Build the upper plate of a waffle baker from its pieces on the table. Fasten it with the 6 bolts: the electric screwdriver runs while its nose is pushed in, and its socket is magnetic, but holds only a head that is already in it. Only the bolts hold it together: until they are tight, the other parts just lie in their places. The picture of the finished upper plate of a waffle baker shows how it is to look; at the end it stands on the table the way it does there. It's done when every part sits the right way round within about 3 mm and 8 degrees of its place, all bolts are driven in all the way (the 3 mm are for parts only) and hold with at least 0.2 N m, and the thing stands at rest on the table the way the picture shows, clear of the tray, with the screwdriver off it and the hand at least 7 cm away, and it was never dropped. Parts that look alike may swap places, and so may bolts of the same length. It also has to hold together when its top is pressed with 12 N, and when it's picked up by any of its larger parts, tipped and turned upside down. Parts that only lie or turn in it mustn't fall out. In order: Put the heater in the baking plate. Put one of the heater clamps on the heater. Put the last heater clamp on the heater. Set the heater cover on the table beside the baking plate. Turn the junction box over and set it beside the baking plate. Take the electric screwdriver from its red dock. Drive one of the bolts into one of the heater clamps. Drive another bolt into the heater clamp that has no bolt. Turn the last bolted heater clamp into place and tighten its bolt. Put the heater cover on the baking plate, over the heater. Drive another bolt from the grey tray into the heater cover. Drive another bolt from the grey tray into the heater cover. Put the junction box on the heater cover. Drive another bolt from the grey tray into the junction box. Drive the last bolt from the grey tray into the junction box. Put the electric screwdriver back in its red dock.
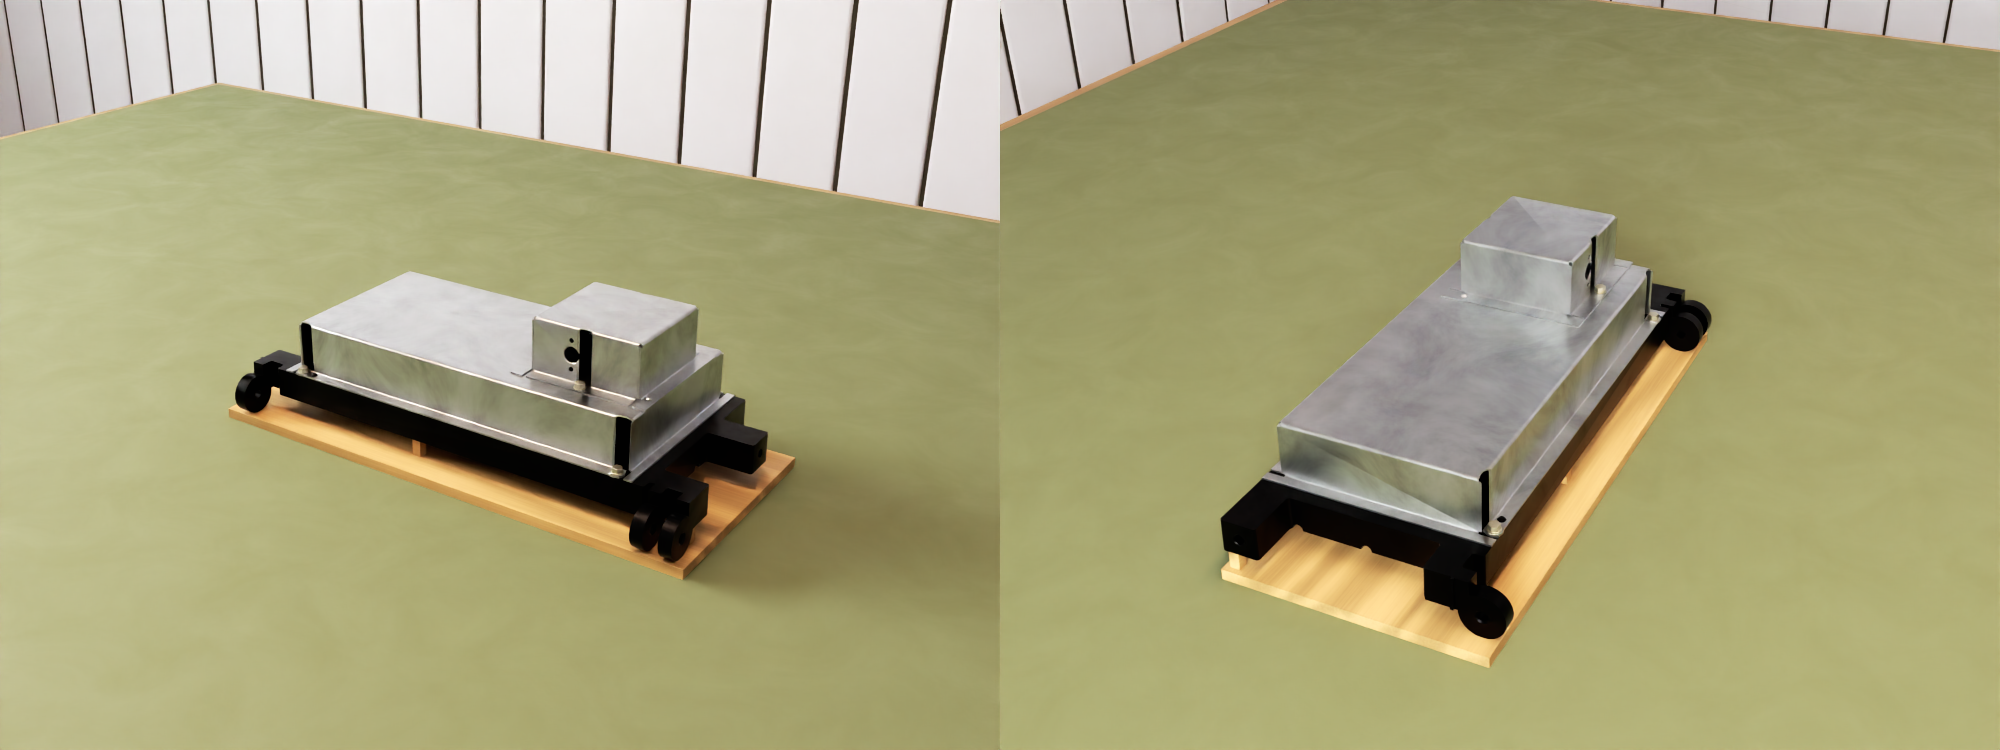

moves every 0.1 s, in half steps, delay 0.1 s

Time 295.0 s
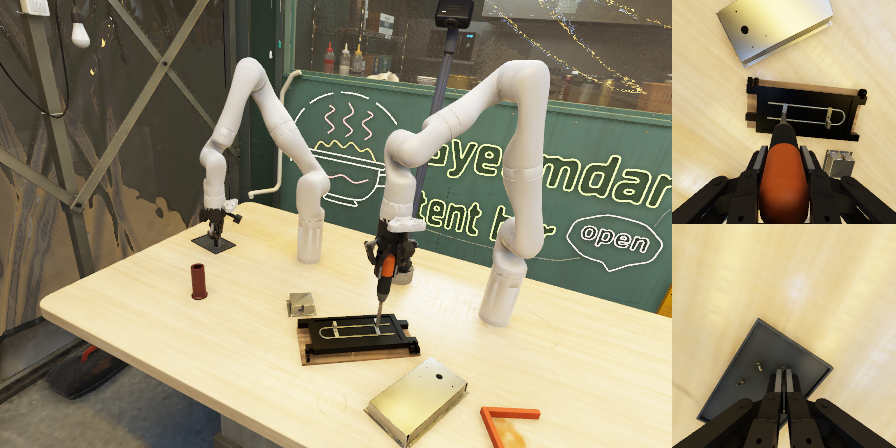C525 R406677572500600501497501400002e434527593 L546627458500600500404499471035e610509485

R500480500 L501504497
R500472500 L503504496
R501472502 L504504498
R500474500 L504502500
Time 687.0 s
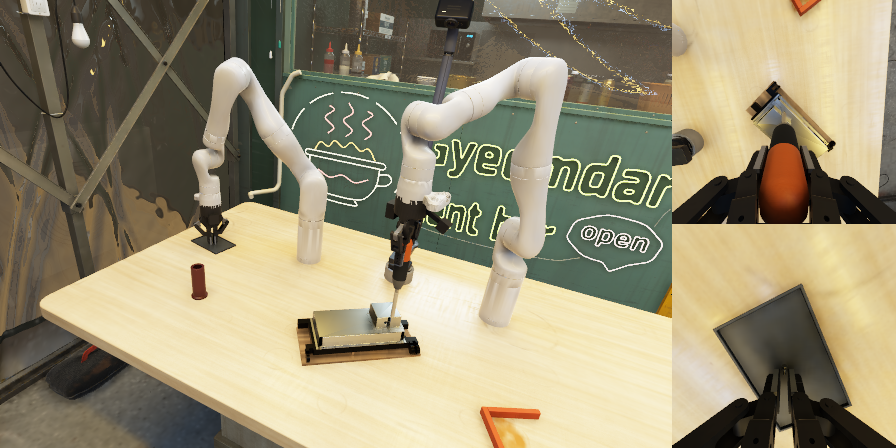C525 R398677575499600499588501547008e428526556 L553610449500600500444500417035e618507483

hold
R500500500
R500498500
R500488500
R500476500
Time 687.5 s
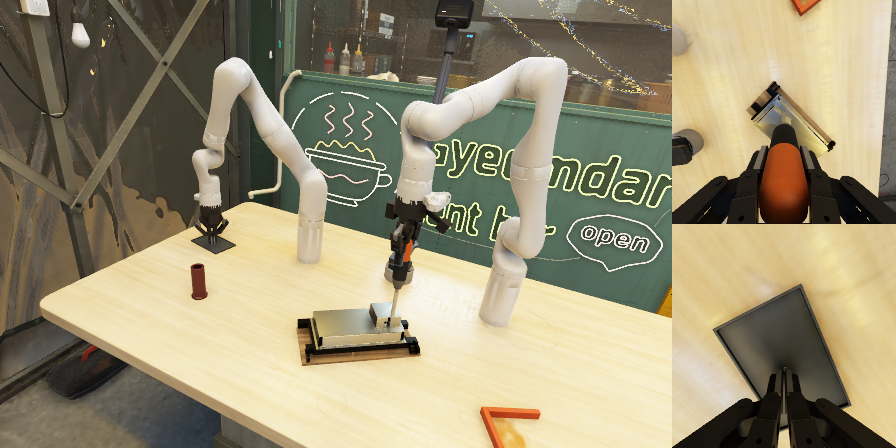C525 R398677575499600499588501547002e428526555 L553610449500600500444500417035e618507483

R500470500
R500472500
R500476500
R500480500
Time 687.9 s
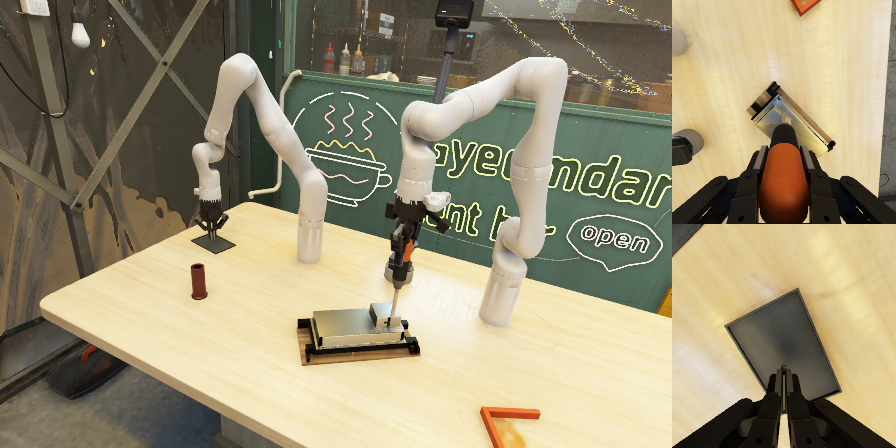C525 R399671575499600499588501547002e433523554 L553610449500600500444500417035e618507483

R500486500
hold
hold
hold
R500500500
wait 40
R501500497499496498500 L497496499500502500500
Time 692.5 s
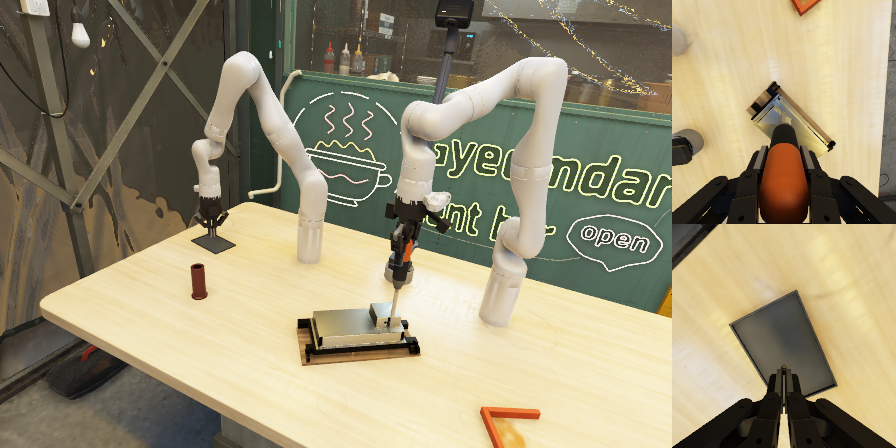C525 R399668575499600499588501547002e435521553 L553610449500600500444500417035e618507483

R507498487498488496500 L491490496501506502500
R516498474495478496500 L483480493502514504500
R526498455493466495500 L473468492503524505500
R536498440492452493500 L463456490504532507500
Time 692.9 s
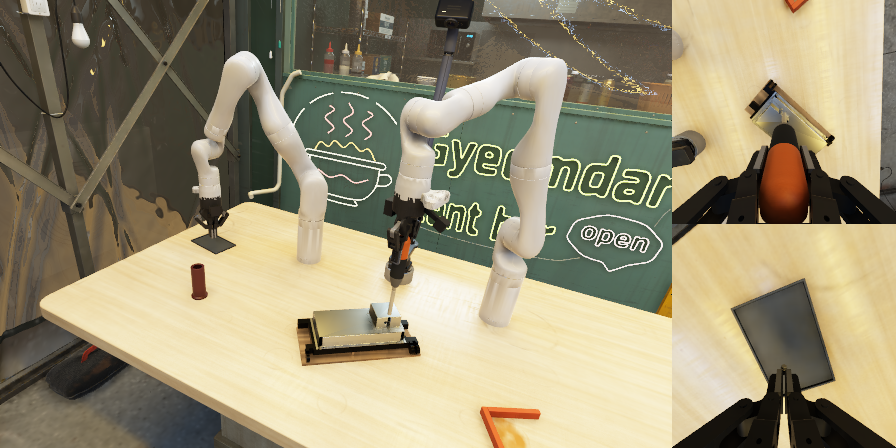C525 R401668571502600497582500557002e436521553 L550607448499600501438500422035e618507483

R545496427488440490500 L454448486505538509500
R549494420484434490500 L450444483504542512500
R548496416482432491500 L447446485504544512500
R552496414480432492500 L447452485503546514500
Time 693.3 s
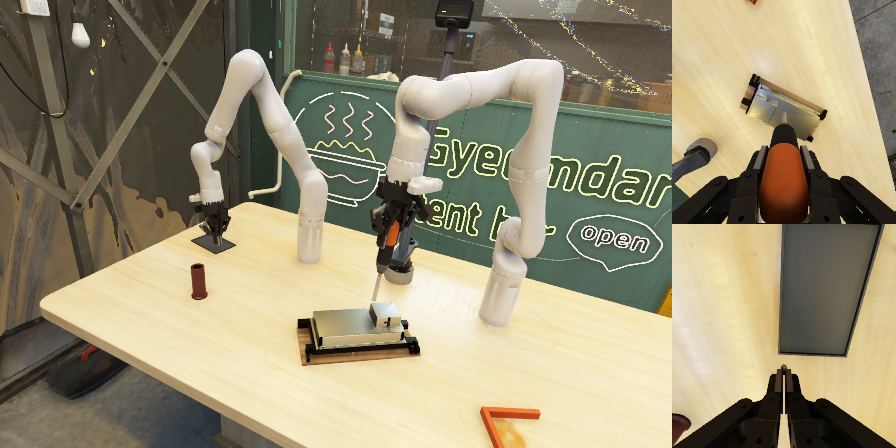C525 R409667558510599492555502584002e439519554 L542598445494600504421498439035e615508480

R555496415478432493500 L447464485503548514500
R555494415475434495500 L446474483501548515500
R554494413472434494500 L446490483499548516500
R552494414471436497500 L443498482499548519500
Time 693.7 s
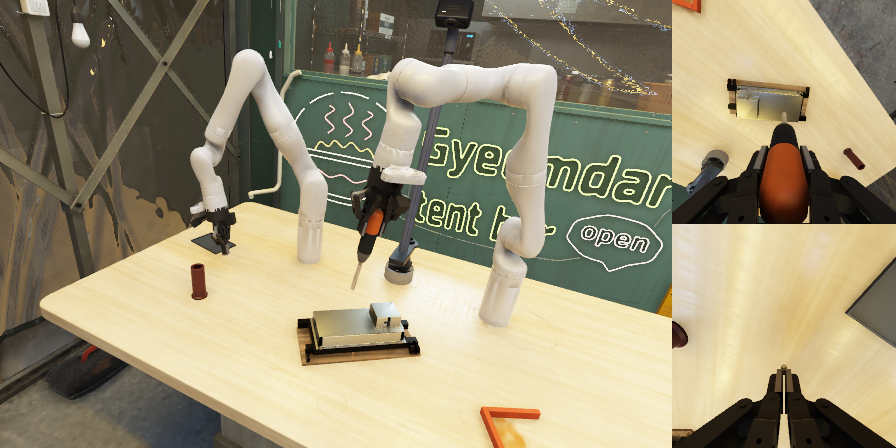C525 R422666537522596484502516599002e440518555 L529590441486598510404489474035e609511474

R552496414470436498500 L443506482499548519500
R552496414468436499500 L446514483499546519500
R552496414468436499500 L448526482497546520500
R550494415465438502500 L446536483497544520500
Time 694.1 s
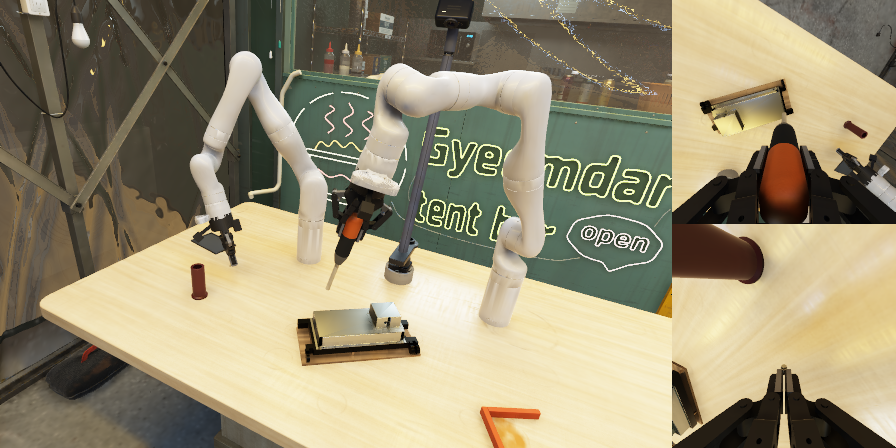C525 R434665519533592477457536583002e437520556 L517592438478596516403476509035e603514467

R551492412463440503500e464524517 L448546482494544519500
R551492412462440504500 L450552483494542519500
R550492410460442505500 L454554486494538519500
R551494412458442506500 L457552491495532516500
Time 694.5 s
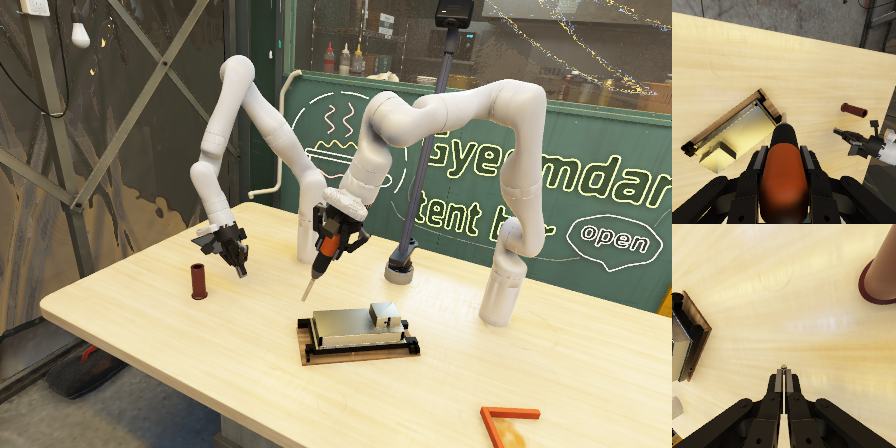C525 R445663501542586471426551544002e431524557 L505602434471593520415465540035e598519459

R552496414456444507500 L464544496498524513500
R552498414455446508500 L475534500497516508500
R552496414453446509500 L487520500498508505500
R550494415451448510500 L493510504
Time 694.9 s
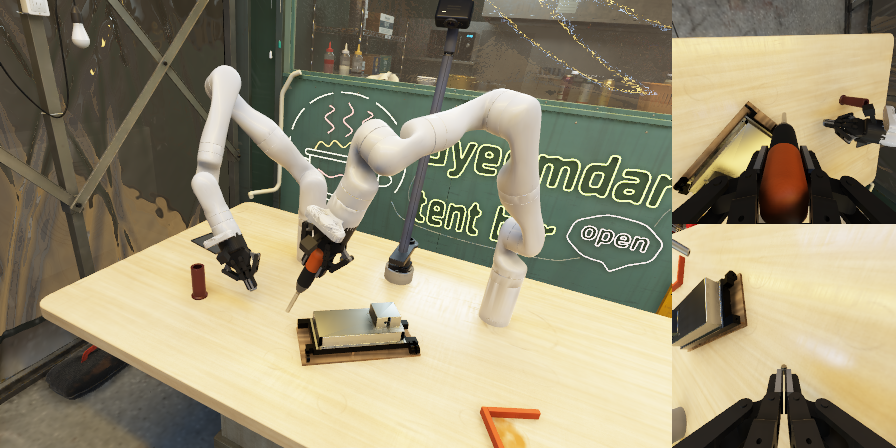C525 R457662483551579465415552494002e420533557 L498611433467592523426460554035e594524452

R551494417452450512500 L499504503
R552496414450450513500
R552494414448452514500
R549494418448456514500
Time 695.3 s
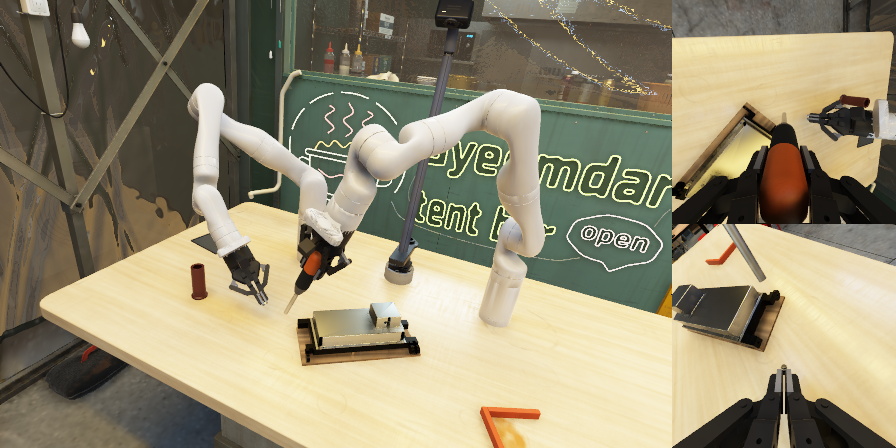C525 R468661466559570460423534446002e408547553 L498613434467591523426460554035e593524452

R544494425453462513500
R538496439461468512500
R527498457472478508500
R516500471482486505500
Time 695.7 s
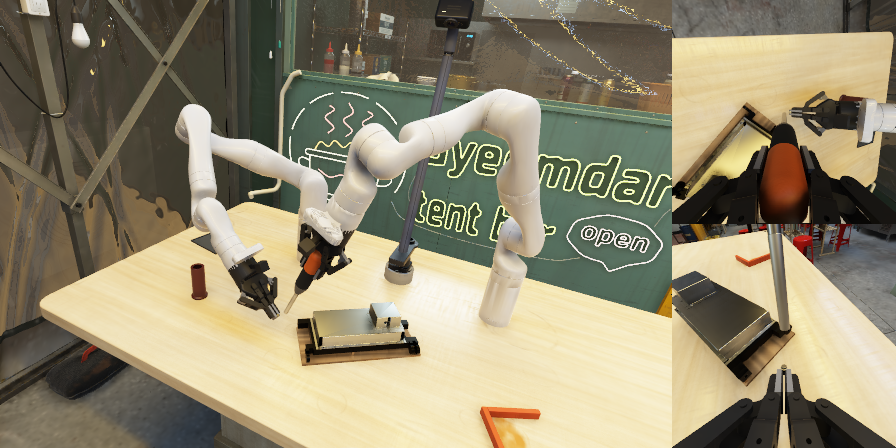C525 R476660453564563456438509422002e399563546 L498613434467591523426460554035e593524452

R508498485490494503500
hold
R498500501
hold
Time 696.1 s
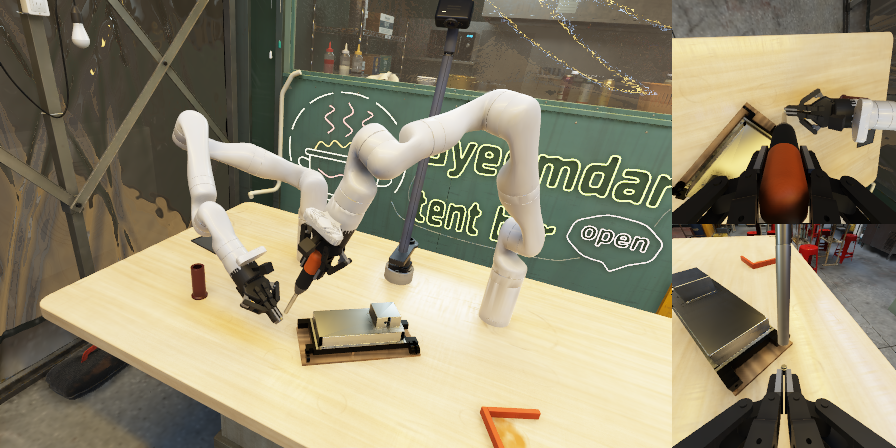C525 R479660449565561454442500418002e397567544 L498613434467591523426460554035e593524452

hold
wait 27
L498500501
L496502500
L495508503
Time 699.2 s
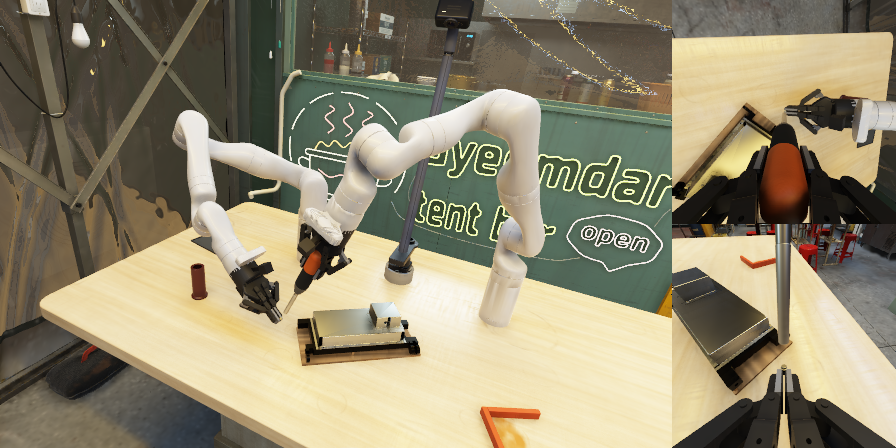C525 R478660450565561454442500418002e397567544 L498613434467591523426460554035e593524452

L493512504
L492514506
L492514506
L494512505
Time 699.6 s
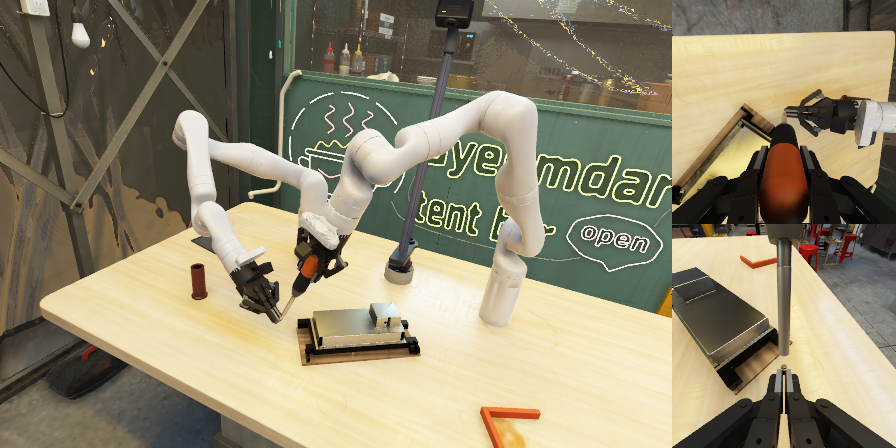C525 R478660450565561454442500418002e397567544 L496616435467591523426460554035e592525452

L495508503
R500498500 L496504502
L498502501
hold
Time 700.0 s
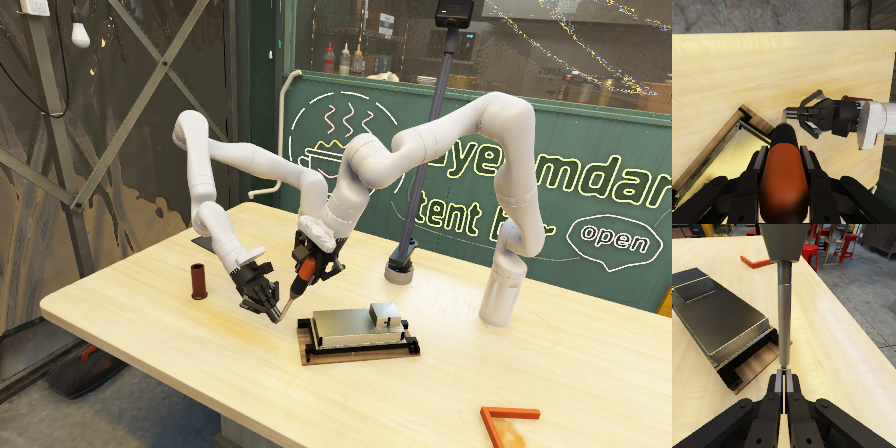C525 R478660450565561454442500418002e397567544 L495618435467591523426460554035e591526452

hold
hold
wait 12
L500500500
L498502501
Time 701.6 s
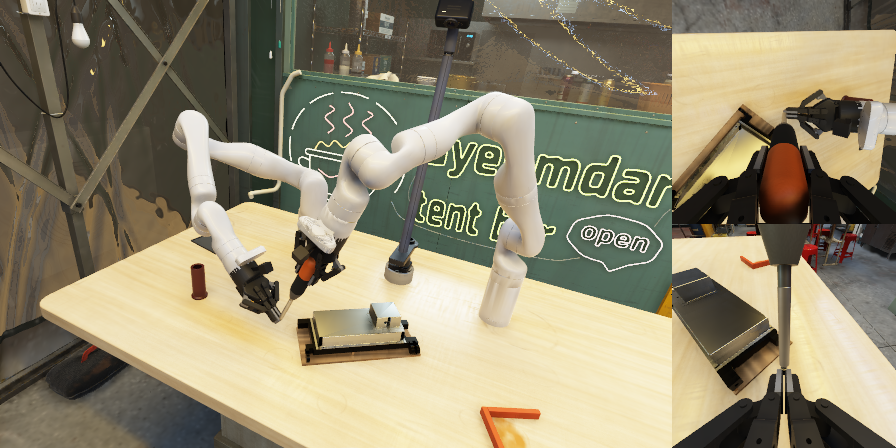C525 R478660450565561454442500418002e397567544 L495618435467591523426460554035e590526452

L498504501
L498504501
L500502500
L500502500
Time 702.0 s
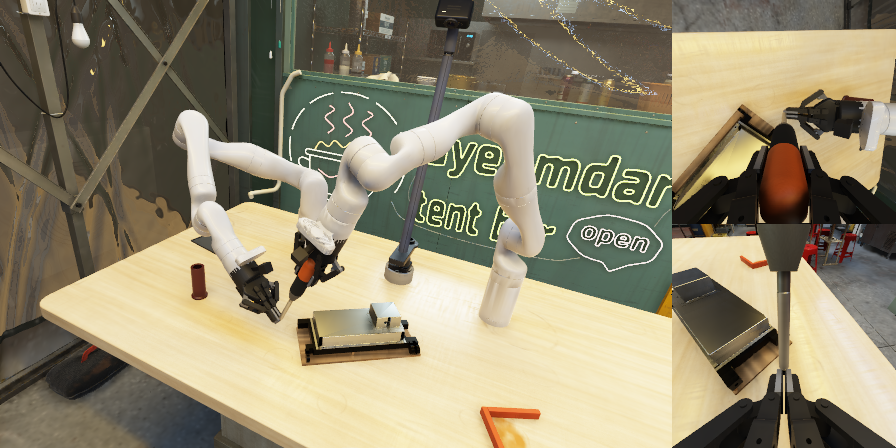C525 R478660449565561454442500418002e397567544 L495619435467591523426459554035e590526452

hold
hold
hold
hold
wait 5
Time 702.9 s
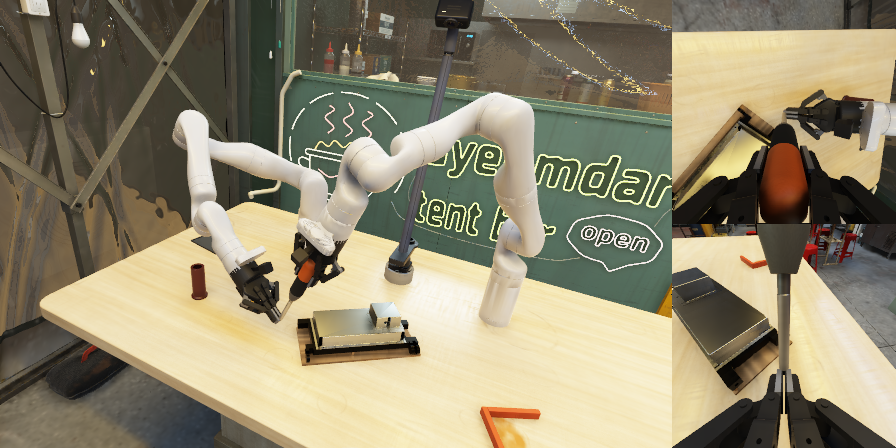C525 R478660450565561454442500418002e398567544 L495619435467591523426459554035e590526452

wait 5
L500500500498504501500
L499500498496510505500
L500500500492520506500
L500500500489528508500
L500500500485538510500
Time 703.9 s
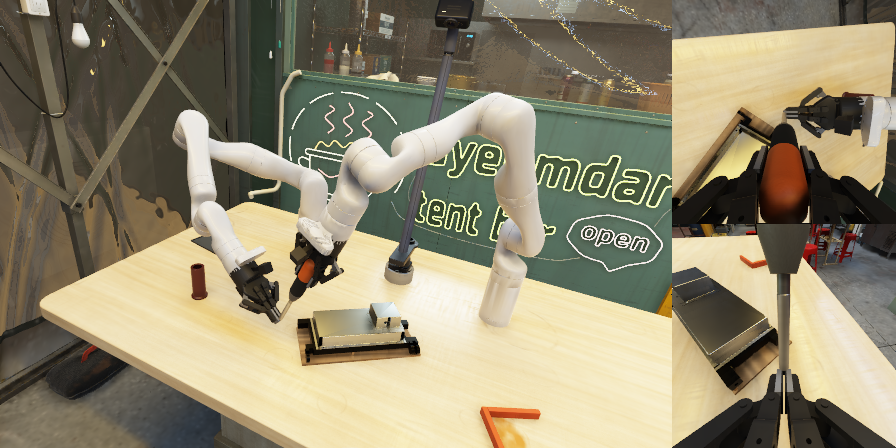C525 R478660449565561454442500418002e398567544 L495619435466591524431459560035e591526451

L499500498483546511500
L501500497482550514500
L499500498481550515500
L500500500481550515500
